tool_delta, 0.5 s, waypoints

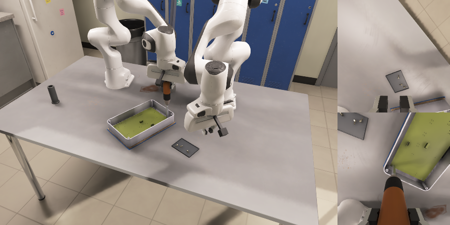R -14 644 1101, 1 100 1, -93 0 37, 36. L 152 661 773, 0 100 0, -92 0 -40, 16. Camera 880, 0 59 81, 100 1 0

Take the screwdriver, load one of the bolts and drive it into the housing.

R500501511500500500464 L500500500
